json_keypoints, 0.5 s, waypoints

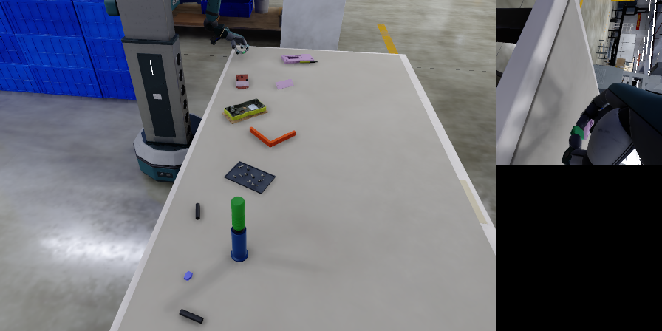R 46 -467 790, -53 -56 -64, 73 -69 0, 5, tips 18 32 106, 19 59 108, 7 44 66. Base. Camera -1743 -731 1551, 74 10 -66, 13 -99 0
{"arm": {"points": [109.6, -400.1, 866.4, 37.4, -458.7, 789.5, 55.5, -475.7, 789.5], "thumb": [17.8, 31.8, 106.5], "index": [18.5, 59.0, 107.8], "middle": [6.6, 44.4, 66.3]}, "base": [0.0, 0.0, 0.000]}

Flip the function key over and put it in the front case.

{"arm": {"points": [111.5, -387.8, 847.5, 37.5, -460.2, 785.8, 54.4, -474.2, 786.0], "thumb": [17.3, 32.9, 105.4], "index": [18.5, 55.1, 106.1], "middle": [6.6, 44.4, 65.5]}, "base": [0.3, 0.0, 0.000]}
